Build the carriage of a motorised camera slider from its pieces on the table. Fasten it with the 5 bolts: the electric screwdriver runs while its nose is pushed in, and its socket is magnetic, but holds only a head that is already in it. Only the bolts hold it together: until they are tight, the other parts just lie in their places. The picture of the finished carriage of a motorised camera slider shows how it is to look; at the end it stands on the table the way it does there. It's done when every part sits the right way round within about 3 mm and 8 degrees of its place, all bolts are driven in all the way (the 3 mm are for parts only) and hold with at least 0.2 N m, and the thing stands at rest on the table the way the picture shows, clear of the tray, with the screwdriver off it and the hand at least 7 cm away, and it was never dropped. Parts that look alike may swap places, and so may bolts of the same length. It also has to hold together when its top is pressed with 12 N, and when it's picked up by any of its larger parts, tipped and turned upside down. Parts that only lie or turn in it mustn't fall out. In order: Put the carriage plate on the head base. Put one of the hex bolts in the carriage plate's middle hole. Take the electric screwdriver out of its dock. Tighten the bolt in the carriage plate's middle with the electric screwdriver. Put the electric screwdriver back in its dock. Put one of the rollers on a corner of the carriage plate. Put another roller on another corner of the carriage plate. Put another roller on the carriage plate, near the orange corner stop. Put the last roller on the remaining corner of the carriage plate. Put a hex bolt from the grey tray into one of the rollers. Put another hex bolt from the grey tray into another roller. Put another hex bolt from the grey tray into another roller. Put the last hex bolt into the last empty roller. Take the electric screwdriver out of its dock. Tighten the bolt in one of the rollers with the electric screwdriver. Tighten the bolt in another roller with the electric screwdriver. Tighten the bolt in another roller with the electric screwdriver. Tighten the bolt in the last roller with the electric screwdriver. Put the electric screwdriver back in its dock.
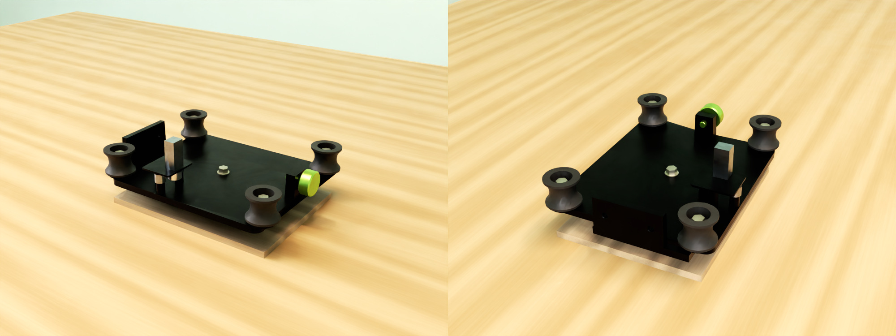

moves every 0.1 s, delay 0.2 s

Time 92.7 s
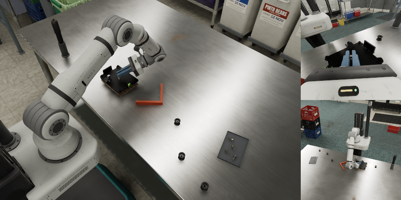C549 R461717478411537474473503596008e474629443

R500502500
R500502500
R500503500
R500504500
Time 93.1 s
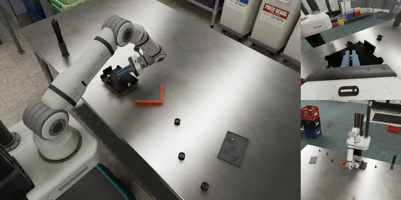C549 R461718478411537474473502596008e474629443

R500504500
hold
R500501500
R500501500
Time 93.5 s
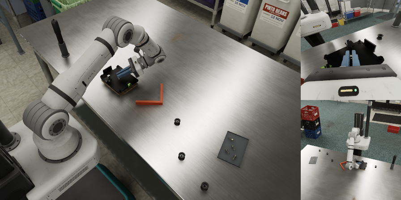C549 R461720478411537474473502596008e475630443

R500502499
hold
R500502500
hold
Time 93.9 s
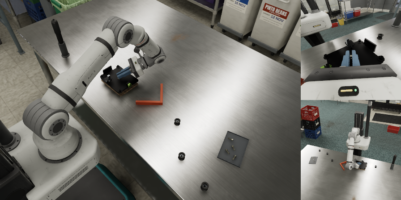C549 R461720478411537474473502596008e475630443

R500503500
R500500500
hold
R500499500
R500500500
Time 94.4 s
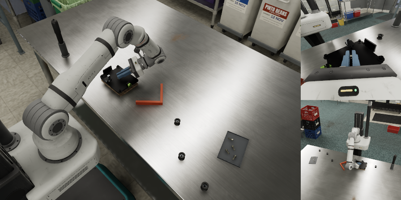C549 R461720478411537474473502596008e475630443

hold
hold
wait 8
R500500500500500500515
R500500500500500500503
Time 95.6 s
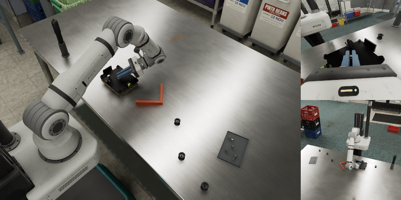C549 R461720478411537474473502596008e475630443

hold
R500498500
R500497500
hold
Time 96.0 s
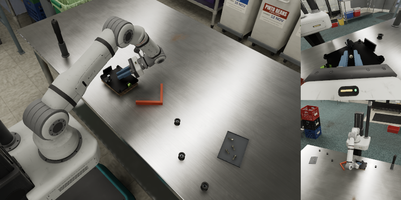C549 R461720478411537474473502596014e475630443

R499499500500500500507
R499499500
hold
R500499500
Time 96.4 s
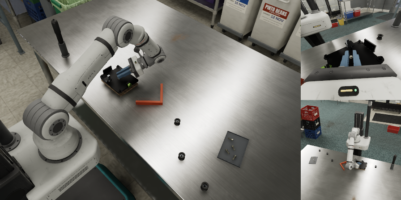C549 R461719478411537474473502596017e474630443

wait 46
R500499499500500500538
R500492499501498499500
R498482500502496498500
R491472506504493494500
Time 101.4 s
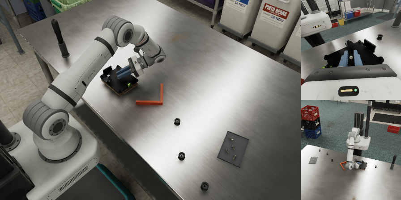C549 R461718478411537473472502596024e474629443

R483466512506489491500
R473467518507486489500
R467474523507485489500
R463478526508486489500
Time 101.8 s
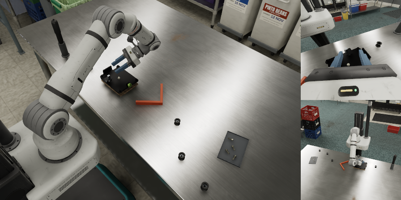C549 R454705483421549464459499591056e463616444

R462479526509486490500
R462478526509487490500
R463478527509487490500
R462478527510487491500
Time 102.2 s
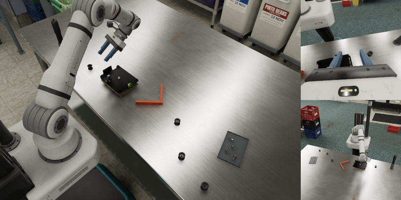C549 R441698492436563457442497582056e451610446

R461477526510487491500
R461478527510487491500
R462478528511487492500
R462479529511487492500
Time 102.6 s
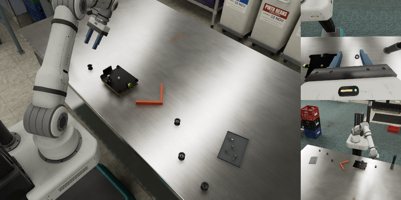C549 R423687505457579456426496567056e432604448

R462478528512487492500
R461478527512487492500
R460477527513487493500
R459478527513487494500
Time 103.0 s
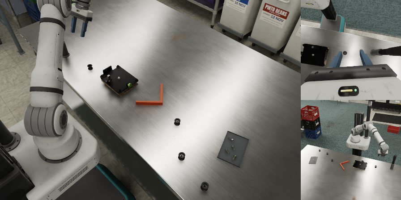C549 R407678518475590464414496550056e419603449

R459478526513487494500
R459478526513487494500
R460477528514487494500
R464487526515487495500
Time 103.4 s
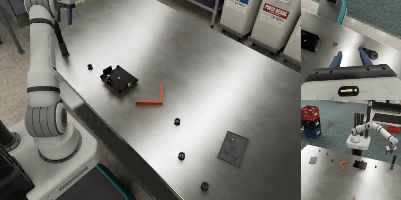C549 R393670528488596476406497534056e410605450

R469500522516486495500
R480509514513489496500
R490514506508494498500
R498512502
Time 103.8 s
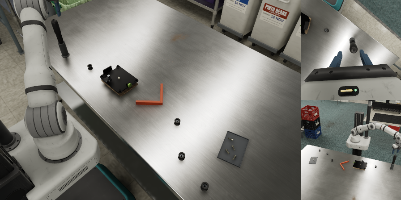C549 R378667538500600497401500514056e398607450

R500506500501499500500
hold
hold
hold
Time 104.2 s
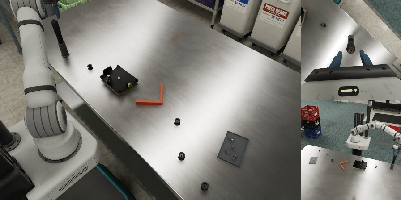C549 R377670539500600500401500511056e398606449

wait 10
R500502500
R500512500
R500523500
R500533500
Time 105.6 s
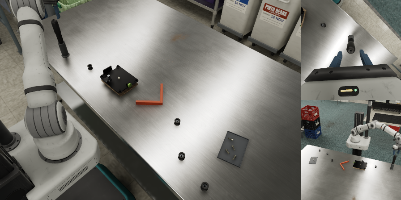C549 R377671539500600500401500512056e398606449

R501536500
R501533500
R501527500
R500520500
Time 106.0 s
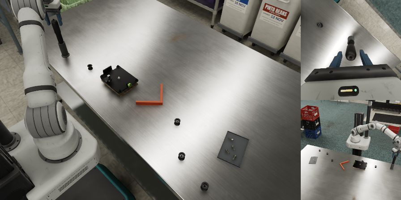C549 R377685539500600500401500512056e398609451

R500515500
R500507500
R500502500
hold
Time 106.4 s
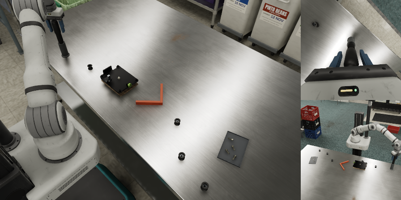C549 R378692539500600500401500512056e398610452

R500499500500500500460
R500500500500500500460
R500500500500500500460
R500500500500500500460
R500499500500500500460
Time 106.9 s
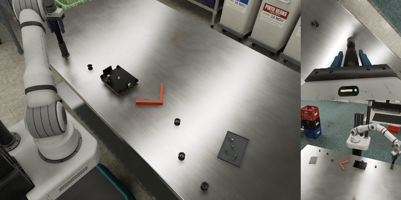C549 R378693539500600500401500512042e397611452

hold
hold
hold
hold
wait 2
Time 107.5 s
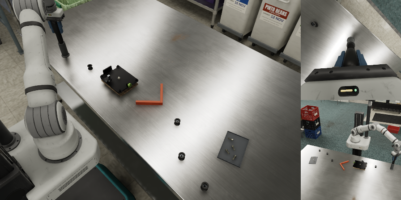C549 R377693539500600500401500512035e398611452

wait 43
R500498499
R500489499
R499478499
R499468499
R500464500
R502463500
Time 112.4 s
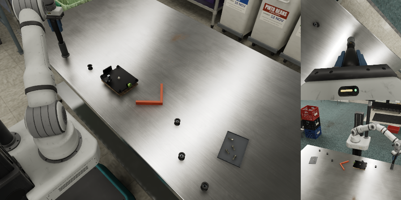C549 R377689539500600500401500512035e398609451

R502463499
R501463499500502500500
R504464497500504500500
R518471488500507500500
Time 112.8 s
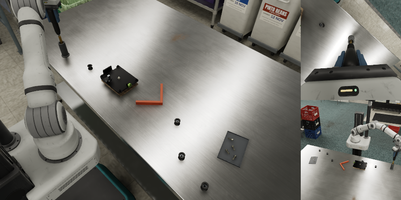C549 R378674539500600500401500512035e398606449

R533479477500510500500
R542490470500510500500
R544499468500510500500
R545504469500510500500
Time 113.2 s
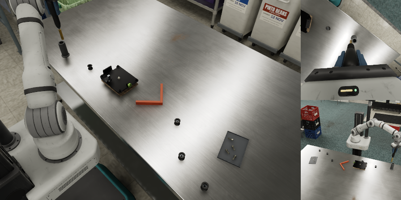C549 R387662533500600500403500523035e404594440

R546504469500510500500
R546503470500509500500
R545503471500509500500
R545502469499510500500
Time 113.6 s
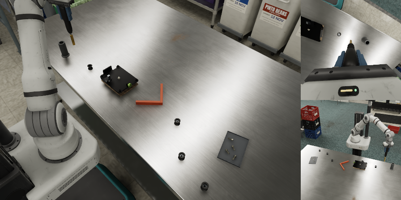C549 R403664521500600501406500535035e411585430

R546502467499510499500
R546502467500510499500
R546502467500509500500
R545502469500509500500
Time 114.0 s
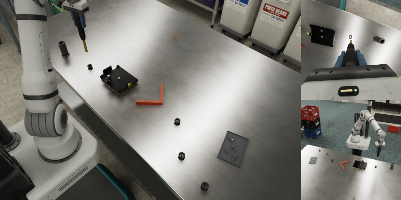C549 R422665508500600500412500548035e419577419

R544503470500510500500
R544502470499510499500
R545501469499509499500
R542501471500509500500
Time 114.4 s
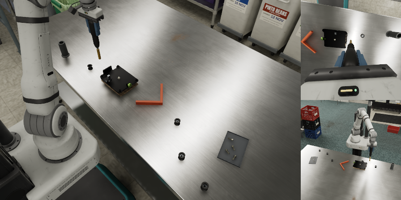C549 R443667493500600501421499561035e426572407

R537502474500508500500
R528500481500506500500
R518499488500504500500
R508498494
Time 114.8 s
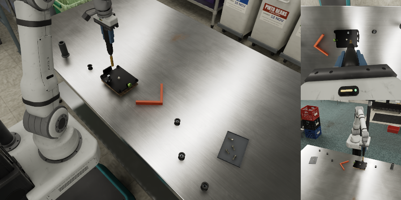C549 R458668482500600501428499570035e429570402

R503499498
R500499500499500499500
hold
R499499500500500500500
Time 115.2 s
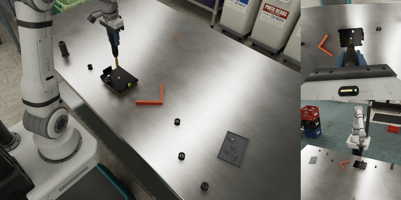C549 R463668478500600501431499572035e430570401

hold
hold
R500498500
hold
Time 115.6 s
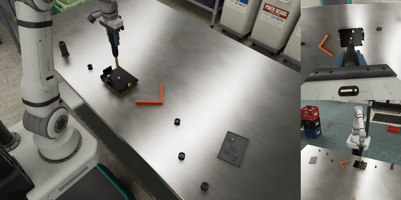C549 R463668478500600500431500572035e430570401

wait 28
R500500500
R499505500
R498511500
R498518500
R499523500
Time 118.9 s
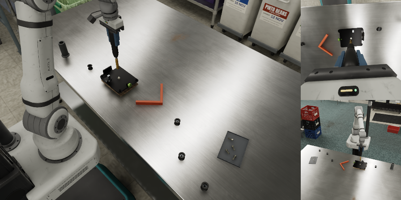C549 R463670479500600500431500572035e430570402

R500522500
R500518500
R500513499
R500509499
